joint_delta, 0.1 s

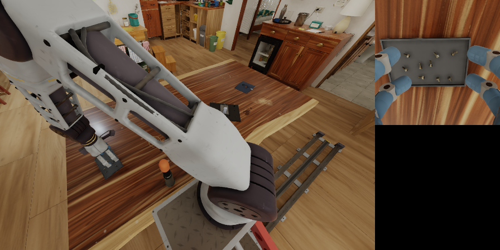R joints -36 45 106 -4 29 -151, 712 312 834, 2 -4 -100, -98 -20 -1, 74, tips 18 -49 147, 18 41 143, -18 42 144, -18 -40 143. Torso joints 442. Base. Head -34 50. Camera 261 147 1408, 53 -36 -77, -56 -83 0

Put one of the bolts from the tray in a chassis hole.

R488504497477500488484t500509495i500490487m500490486r500510488 B500500500
